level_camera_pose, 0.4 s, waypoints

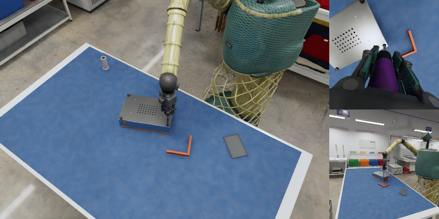R 9 1129 822, -1 100 1, 59 2 -81, 35. Base. Camera 2132, -1 81 59, 100 1 0
R502782455499600501559502419035 B500500500

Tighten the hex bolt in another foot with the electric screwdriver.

R502783455500600501559501419025
